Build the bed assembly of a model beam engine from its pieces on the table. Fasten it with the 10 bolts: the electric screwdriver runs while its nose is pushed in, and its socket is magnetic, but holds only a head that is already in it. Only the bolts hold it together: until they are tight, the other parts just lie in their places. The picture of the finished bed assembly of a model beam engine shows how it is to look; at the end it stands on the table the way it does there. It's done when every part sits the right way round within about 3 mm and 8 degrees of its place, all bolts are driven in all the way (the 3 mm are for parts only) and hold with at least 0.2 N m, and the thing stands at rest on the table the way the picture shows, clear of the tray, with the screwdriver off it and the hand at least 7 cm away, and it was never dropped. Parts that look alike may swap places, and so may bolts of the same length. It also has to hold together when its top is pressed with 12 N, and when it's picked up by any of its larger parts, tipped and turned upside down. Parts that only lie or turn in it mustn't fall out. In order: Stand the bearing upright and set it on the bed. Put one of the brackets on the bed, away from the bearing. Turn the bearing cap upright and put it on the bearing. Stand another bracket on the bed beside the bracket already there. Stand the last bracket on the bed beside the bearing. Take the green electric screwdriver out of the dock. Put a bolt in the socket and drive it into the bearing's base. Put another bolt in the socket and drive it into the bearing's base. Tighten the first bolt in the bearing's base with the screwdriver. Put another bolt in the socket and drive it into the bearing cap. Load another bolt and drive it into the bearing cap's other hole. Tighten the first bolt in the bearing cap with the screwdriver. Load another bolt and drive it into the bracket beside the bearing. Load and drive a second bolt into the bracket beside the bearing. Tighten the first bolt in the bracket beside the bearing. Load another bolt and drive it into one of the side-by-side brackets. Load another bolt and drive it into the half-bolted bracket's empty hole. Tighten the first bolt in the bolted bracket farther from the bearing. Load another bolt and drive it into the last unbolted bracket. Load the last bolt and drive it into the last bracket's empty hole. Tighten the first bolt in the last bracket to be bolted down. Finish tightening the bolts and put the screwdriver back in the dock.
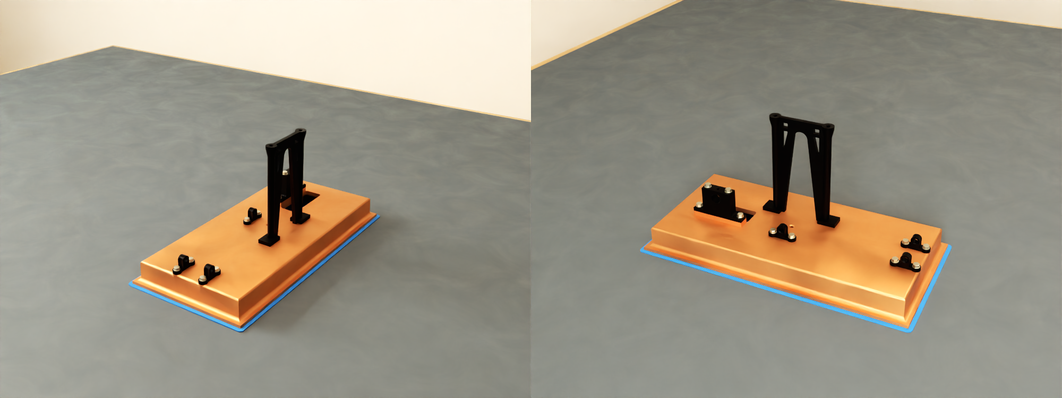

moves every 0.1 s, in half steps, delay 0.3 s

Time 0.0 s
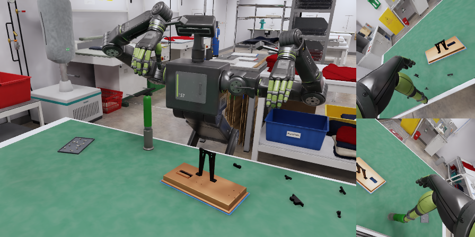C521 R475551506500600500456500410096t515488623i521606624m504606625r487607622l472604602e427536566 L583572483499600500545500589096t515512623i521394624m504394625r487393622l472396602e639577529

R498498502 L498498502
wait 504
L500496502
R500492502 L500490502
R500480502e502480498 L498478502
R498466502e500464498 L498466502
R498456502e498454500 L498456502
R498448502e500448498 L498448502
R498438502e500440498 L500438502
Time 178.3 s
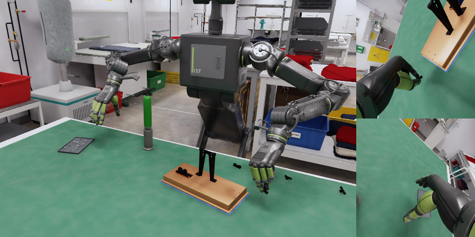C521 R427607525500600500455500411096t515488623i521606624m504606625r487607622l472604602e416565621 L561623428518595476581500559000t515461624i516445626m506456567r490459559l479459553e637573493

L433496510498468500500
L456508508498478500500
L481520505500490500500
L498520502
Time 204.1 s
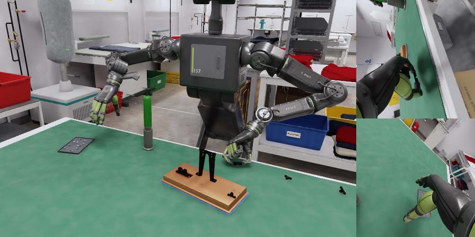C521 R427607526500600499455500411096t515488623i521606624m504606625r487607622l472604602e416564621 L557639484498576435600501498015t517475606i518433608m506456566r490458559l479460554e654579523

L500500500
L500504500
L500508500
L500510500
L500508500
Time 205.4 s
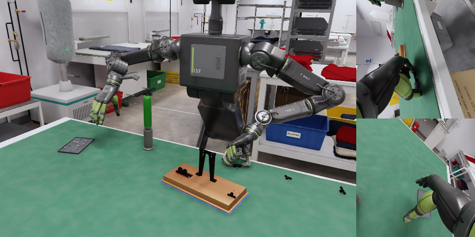C521 R427607526500600499455500411096t515488623i521606624m504606625r487607622l472604602e416564621 L557641484498576435600500497015t517475606i518433607m506456566r490458559l479460554e653580524

Lt500499500i500501500
Lt500501500i500499500
Lt500503500i500497500
Lt500505501i500496500
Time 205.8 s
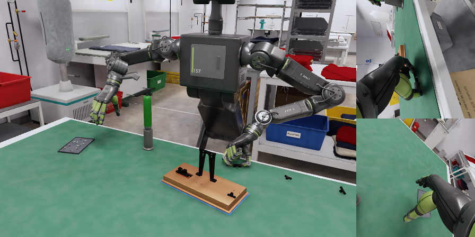C521 R427607526500600499455500411096t515488623i521606624m504606625r487607622l472604602e416564621 L557641484498576435600500497015t517475606i517433608m506456566r490458559l479460554e653580524

Lt498508501i499490500m500500503r500500502l500500502
Lt498507501i498490500m500500505
Lt499506500i499493500m500500506
Lt500504500i500499500m500500505r500500502l500500502
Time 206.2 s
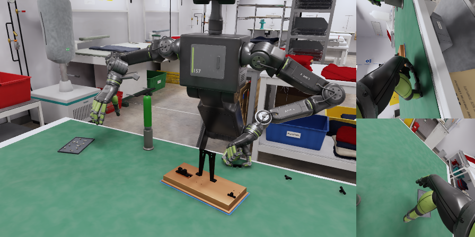C521 R427607526500600499455500411096t515488623i521606624m504606625r487607622l472604602e416564621 L558641484498576435600500497020t517479607i517430608m506456566r490458559l479460554e653580524

L500492500
L500484500t501502499r500500502
L502476502t501498499i500501500m500500501r500502504l500501503
L501472506t501497499
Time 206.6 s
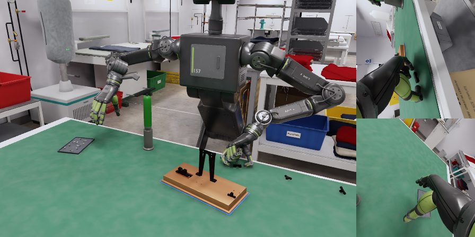C521 R427607526500600499455500411096t515488623i521606624m504606625r487607622l472604602e416564621 L558641484498576435600500497031t515485607i516422608m506456573r490458562l479460556e653580524

L500476510
L502482511
L501490508
hold
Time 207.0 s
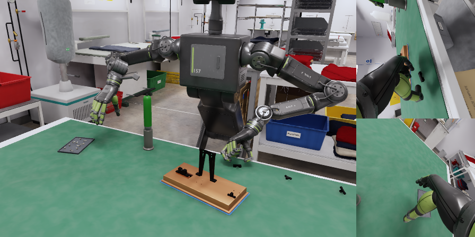C521 R427607526500600499455500411096t515488623i521606624m504606625r487607622l472604602e416564621 L558636486498576435600500497028t516483607i516423608m506456574r490460566l479461559e655576522

L500498500
hold
hold
hold
hold
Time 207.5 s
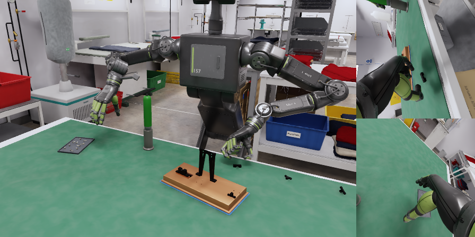C521 R427607526500600499455500411096t515488623i521606624m504606625r487607622l472604602e416564621 L558634487498576435600500497028t516483607i516423608m506456574r490460566l479461560e655575522

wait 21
L500500500502500500500t500498500
L501500496512502500500t500497499i500503499m500500499r500500499
L499500492522502500500t501493499i501507498m500500497r500500497l500500498
L500498490531502499500t500491498i501509497l501500497
L500500488535500498500t500501501i500500501m500500499r500500499l501500499
L500500488537500499500m500500503r500500502l500500502
L500500490536502501500t500505501i499495502m500500503l500500502
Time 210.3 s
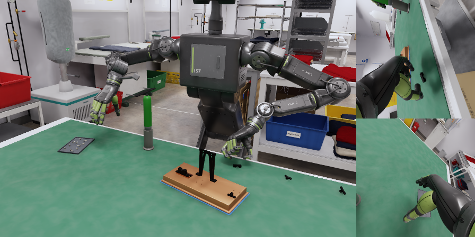C521 R427607526500600499455500411096t515488623i521606624m504606625r487607622l472604602e416564621 L558635486498582442600500496024t516480606i517426607m506456573r490460565l479461559e655572518

L500498488536502501500
L500500488537500499500
L500500490537500499500
L499500492533500500500
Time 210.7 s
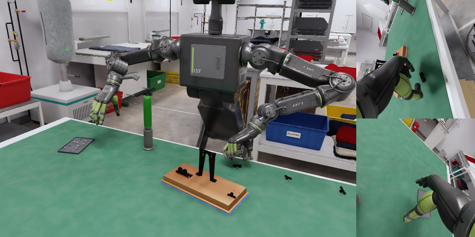C521 R427607526500600500455500411096t515488623i521606624m504606625r487607622l472604602e416564621 L558636485498594466600500496023t516480607i517427608m506456574r490460565l479461559e653566510

L499500494526500501500
L500500498520502502500
hold
L500498500
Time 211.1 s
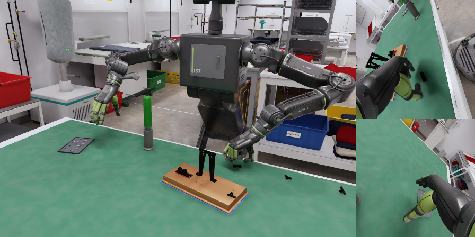C521 R427607526500600500455500411096t515488623i521606624m504606625r487607622l472604602e416564621 L558636483499600493600500495024t516480606i516426608m506456574r490460566l479461559e650567505

hold
hold
hold
hold
hold
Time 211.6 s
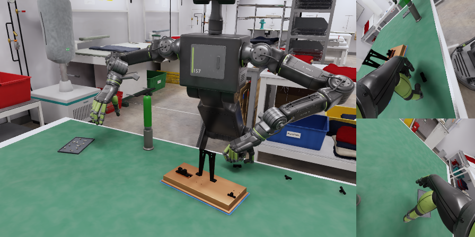C521 R427607526500600500455500411096t515488623i521606624m504606625r487607622l472604602e416564621 L557636482499600500600501494024t516480606i516426608m506456574r490460566l479461559e649568505

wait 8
L500500502
L501506508502498498500
L501514514
L501520514
L502522513
L501518506
L499512504500498500500
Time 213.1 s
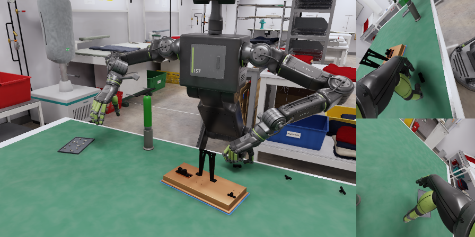C521 R427607526500600500455500411096t515488623i521606624m504606625r487607622l472604602e416564621 L558638484500600501600501495024t516480606i516426608m506456574r490460566l479461559e649568505

L500506502
hold
hold
hold
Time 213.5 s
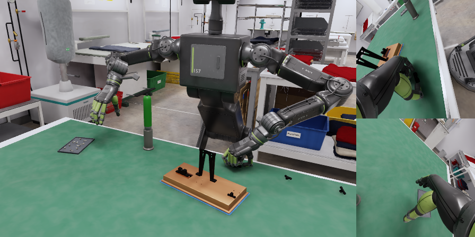C521 R427607526500600500455500411096t515488623i521606624m504606625r487607622l472604602e416564621 L558642486500600501600501496024t516480606i516426608m506456574r490460566l479461559e649570506

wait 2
L500500500
L500502500
Lt501496500i501505500
L502500500
hold
Lt500497500i500505500
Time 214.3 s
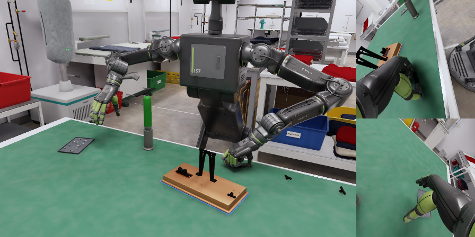C521 R427607526500600500455500411096t515488623i521606624m504606625r487607622l472604602e416564621 L558643486499600501600501496024t516480606i516426607m506456574r490460566l479461559e649571506

Li500505500
Lt500498500
L500502500t500501500i500501500
Lt500499499i500502499m500500497r500499498l500500498
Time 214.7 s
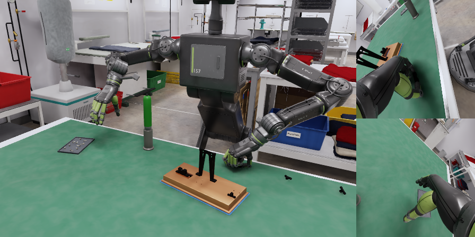C521 R427607526500600500455500411096t515488623i521606624m504606625r487607622l472604602e416564621 L558643486499600501600501496018t517476606i517431607m506456574r490460566l479461559e649571506

Li500501499r500500497
Lt500497499i500503499m500500497l500500497
Lm500500497r500500497
Lt500498500m500500497r500500497l500500498
Lm500500497l500499498
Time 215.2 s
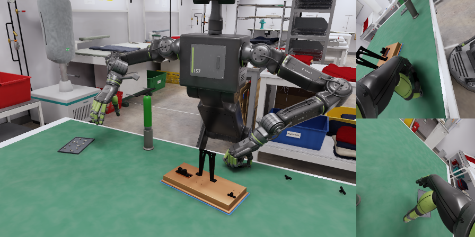C521 R427607526500600499455500411096t515488623i521606624m504606625r487607622l472604602e416564621 L558643486500600501600501496016t517476606i517433607m506456572r490460563l479461558e649571506

Lm500500497r500499498
Ll500499498
hold
hold
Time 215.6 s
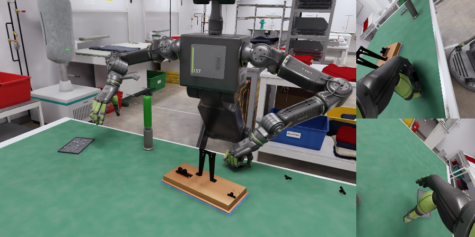C521 R427607526500600499455500411096t515488623i521606624m504606625r487607622l472604602e416564621 L558643486500600501600501496015t517475606i517433607m506456568r490460560l479460555e649571506

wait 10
L500494500
L500474500
L496448497500502500500
L489424496500504500500
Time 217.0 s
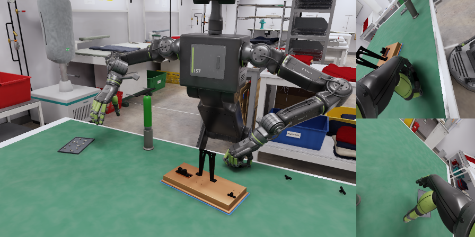C521 R427607526500600499455500411096t515488623i521606624m504606625r487607622l472604602e416564621 L558643486500600501600500496015t517475606i517433607m506456567r490459559l479460553e649571506

L483408495500506500500
L479406492500508500500
L474408485500508500500
L469410482500510500500
